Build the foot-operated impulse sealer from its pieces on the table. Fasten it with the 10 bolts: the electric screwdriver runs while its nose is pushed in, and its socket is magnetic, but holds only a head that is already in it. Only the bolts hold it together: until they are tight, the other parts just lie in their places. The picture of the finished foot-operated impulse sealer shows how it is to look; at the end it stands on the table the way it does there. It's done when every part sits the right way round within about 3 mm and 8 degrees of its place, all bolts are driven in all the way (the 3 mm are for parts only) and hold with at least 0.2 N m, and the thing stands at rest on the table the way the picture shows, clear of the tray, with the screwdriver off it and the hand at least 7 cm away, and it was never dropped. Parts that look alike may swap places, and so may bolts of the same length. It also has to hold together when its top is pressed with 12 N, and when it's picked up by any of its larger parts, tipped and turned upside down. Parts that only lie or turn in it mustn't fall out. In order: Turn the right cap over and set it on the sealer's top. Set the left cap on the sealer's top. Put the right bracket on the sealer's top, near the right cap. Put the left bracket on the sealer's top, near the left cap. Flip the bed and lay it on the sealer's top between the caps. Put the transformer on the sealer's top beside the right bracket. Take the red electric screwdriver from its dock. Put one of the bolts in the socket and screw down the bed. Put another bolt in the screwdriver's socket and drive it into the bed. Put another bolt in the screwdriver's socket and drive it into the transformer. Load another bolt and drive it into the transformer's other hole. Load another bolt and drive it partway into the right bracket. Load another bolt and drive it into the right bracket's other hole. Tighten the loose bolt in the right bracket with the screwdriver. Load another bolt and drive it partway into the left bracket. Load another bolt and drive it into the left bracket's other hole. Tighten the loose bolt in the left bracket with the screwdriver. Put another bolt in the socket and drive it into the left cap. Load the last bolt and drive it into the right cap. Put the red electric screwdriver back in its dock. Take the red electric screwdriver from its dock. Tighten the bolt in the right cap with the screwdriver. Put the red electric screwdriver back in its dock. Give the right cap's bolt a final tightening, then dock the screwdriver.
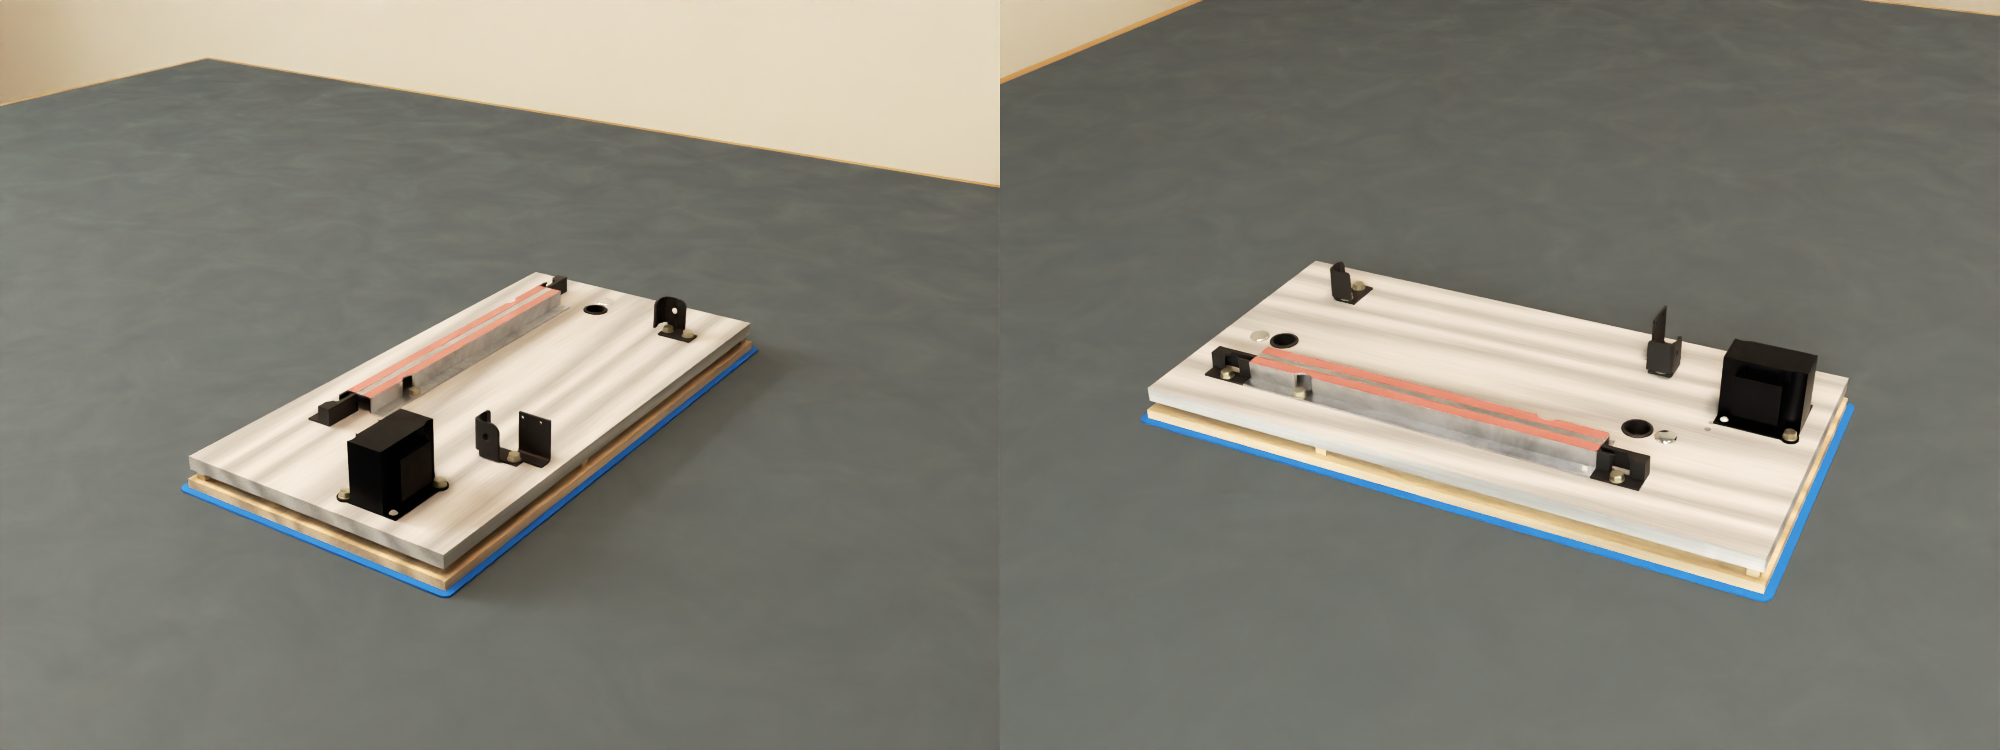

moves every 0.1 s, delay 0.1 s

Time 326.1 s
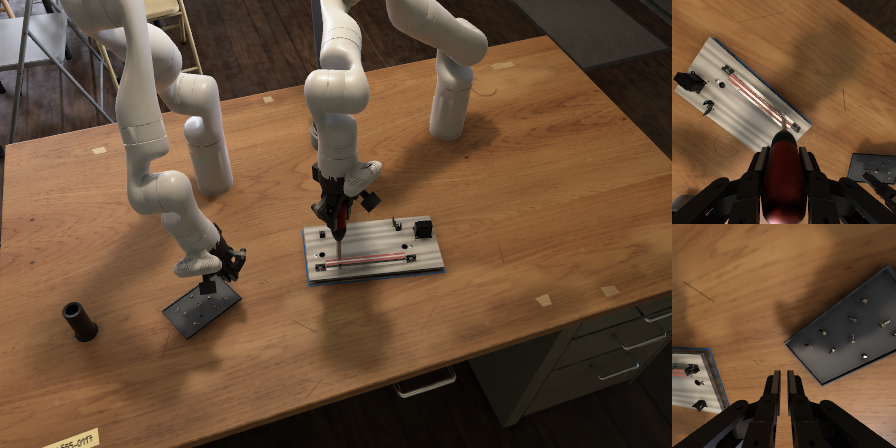C551 R440761429519598510402519498007e410617460 L497732443502600497432499427033e507641521

R485506499498516509500
R484508499497516509500
R486508498497516509500
R487510499497516508500
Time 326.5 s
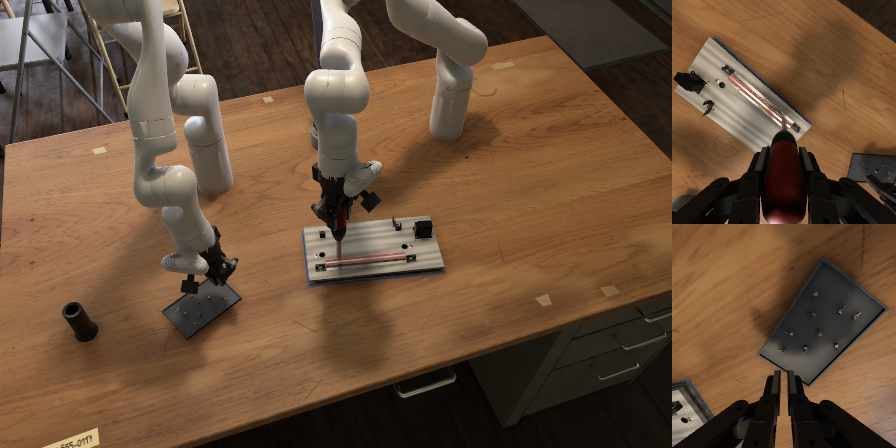C551 R433764429508600504403507522007e417615462 L497732443502600497432499427033e507641521

R490510500497515507500
R492510500497513506500
R496507500498509505500
R498504500498505503500
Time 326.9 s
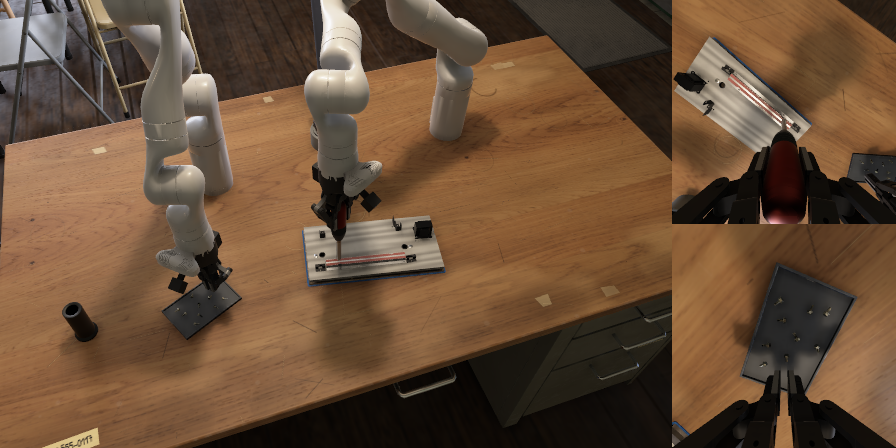C551 R429768429500600500409500542007e425616461 L497732443502600497432499427033e507641522

R499502500499502502500
hold
hold
hold
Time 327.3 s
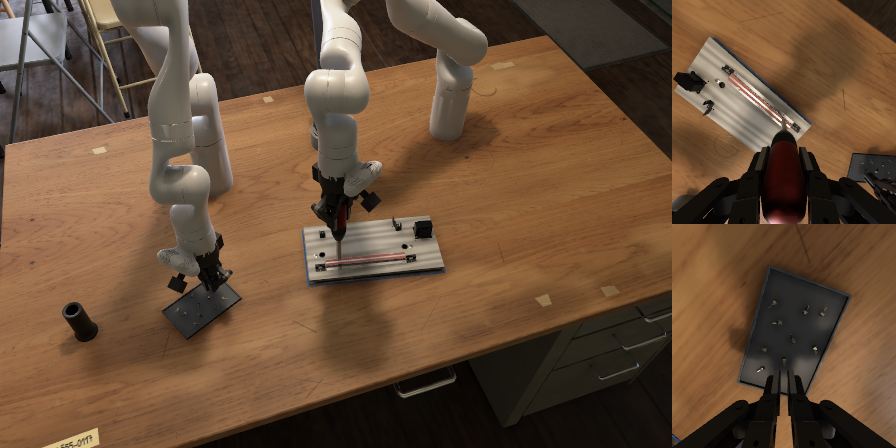C551 R429769429497600499411498545007e428616461 L497732443502600497432499427033e507641522

hold
hold
hold
hold
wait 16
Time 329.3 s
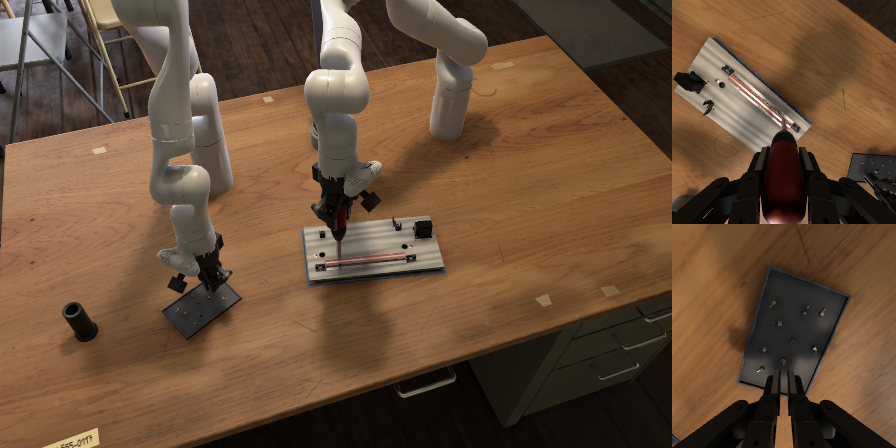C551 R429769429497600499411498545007e428616461 L497732443502600497432499427033e507641522

hold
hold
hold
hold
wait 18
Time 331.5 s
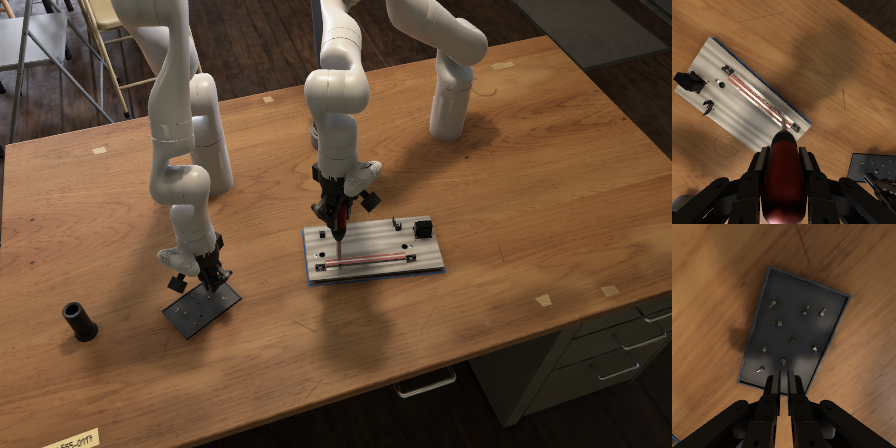C551 R429769429497600499411498545007e428616461 L497732443502600497432499427033e507641522

hold
hold
hold
hold
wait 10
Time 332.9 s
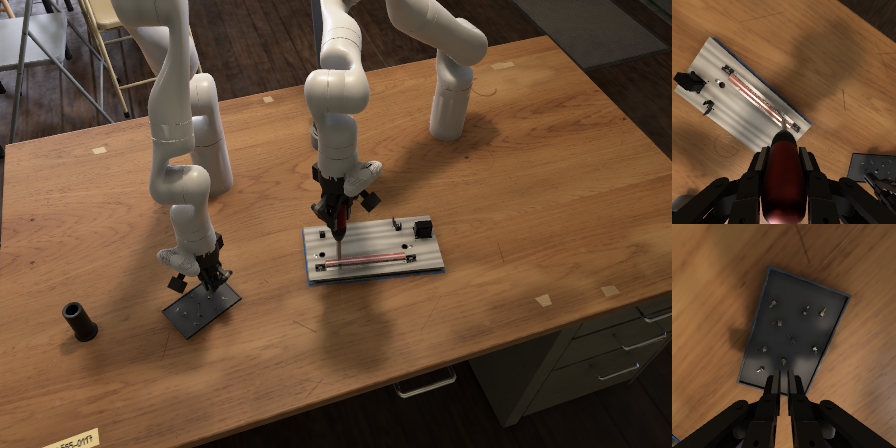C551 R429769429497600499411498545007e428616461 L497732443502600497432499427033e507641522

hold
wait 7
R500501500 L501502500
R500503500500499500500 L502506499
R500506501500498500500 L502511498e495506499
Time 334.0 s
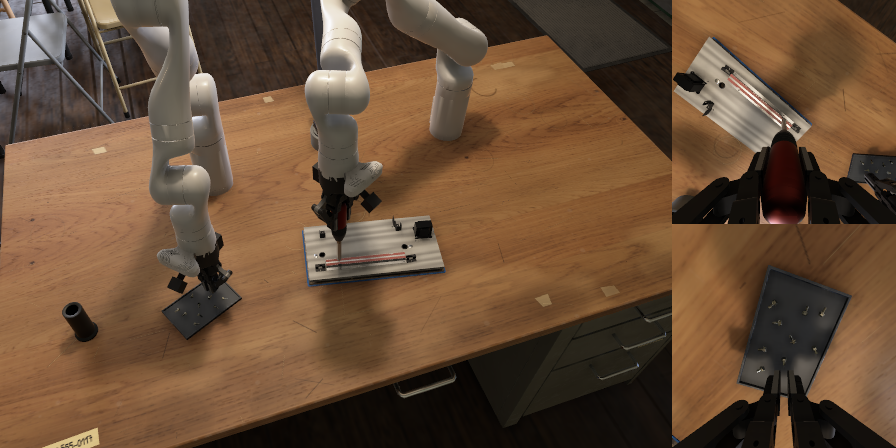C551 R429769429497600498411498545007e428616460 L498733443501600497432499427033e507641522

R500508501500497500500 L502512498
R500509500500497500500 L501509499
R500509499500498500500 L501505499
R500507500500499500500 L500503500
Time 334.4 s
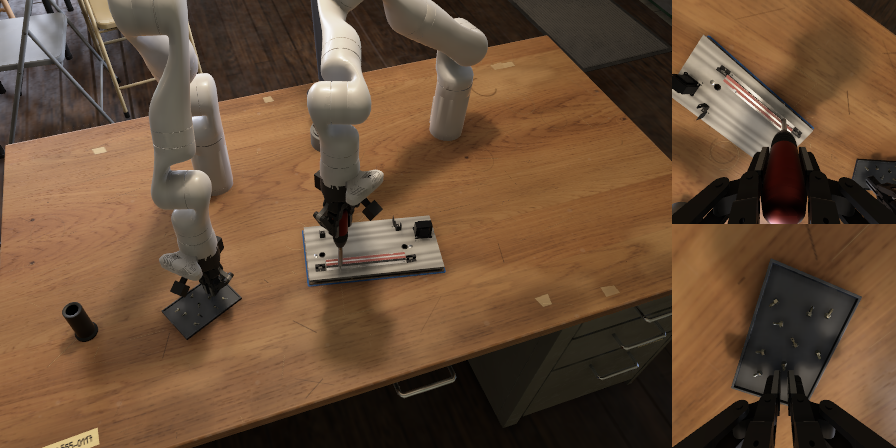C551 R429773429497600498409498541007e428618457 L498737442501600497432499427033e506644521

R500504501 L500503500
R500502500 L501501500
R500502500500500500493 L501500501
hold
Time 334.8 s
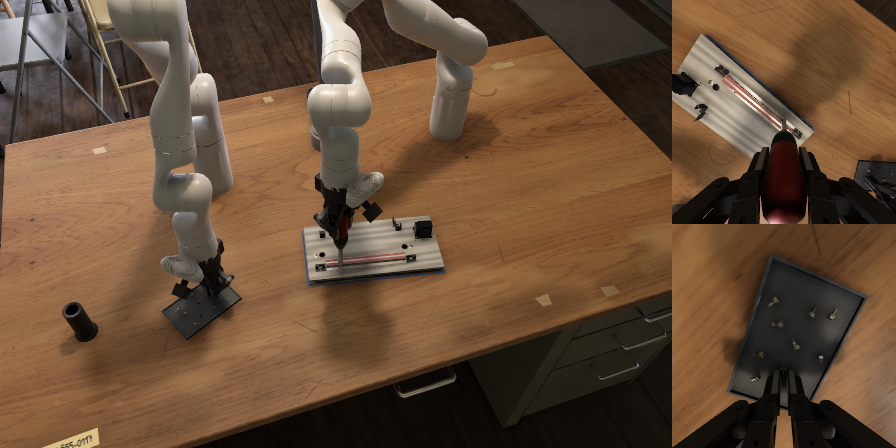C551 R429774429497600498409498541007e428619455 L498738443501600497432499427033e505644521

L499500502
L498500500500500499500
L499500499
L500500498
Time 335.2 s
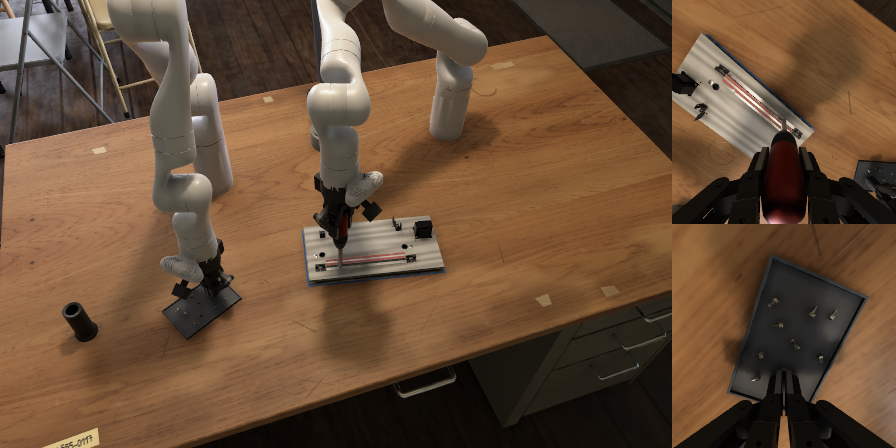C551 R429774429497600498409498541002e428619455 L498739443502600497432499427033e505644521

L502499498
L502499500
L502499501
L500499502
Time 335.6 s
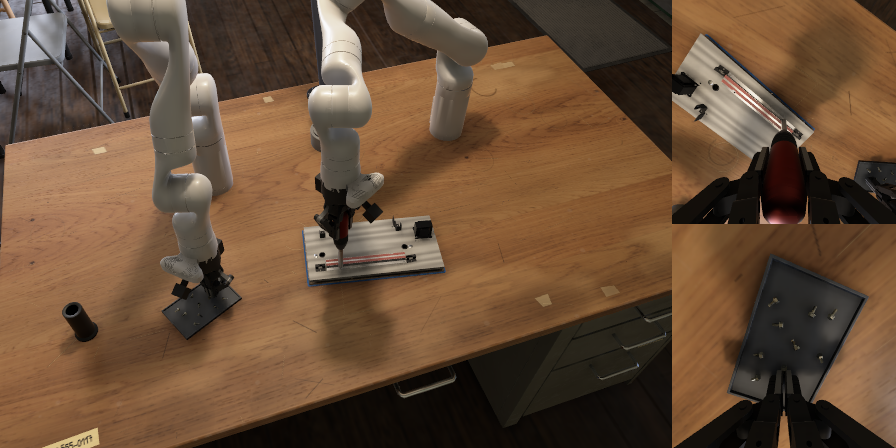C551 R429774429497600498409498541002e428619455 L498739442501600497432499427033e506644520

L499499501
L499499500
L500500499
hold
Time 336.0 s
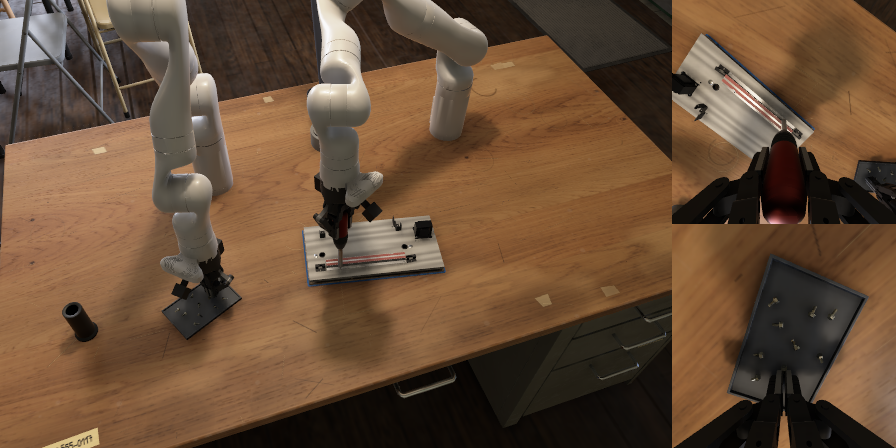C551 R429774429497600498409498541002e428619455 L498739443502600497432499427033e505644521

hold
L501500500
hold
L501500500
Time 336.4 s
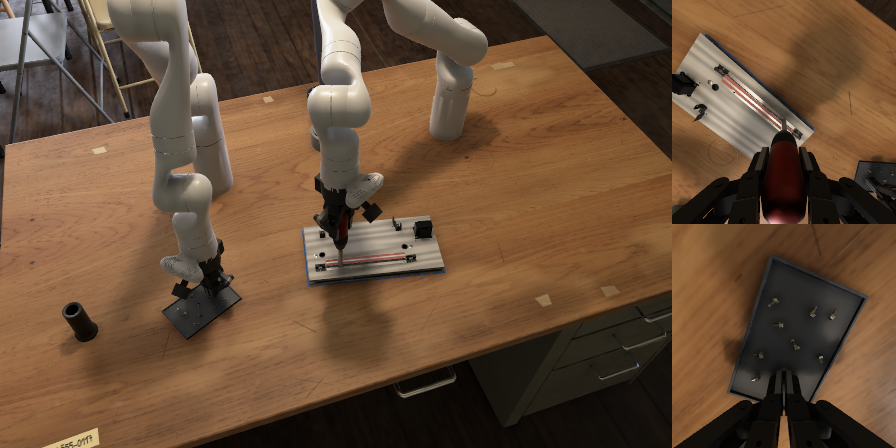C551 R429774429497600498409498541002e428619455 L498739443501600497432499427033e505644521

hold
hold
hold
hold
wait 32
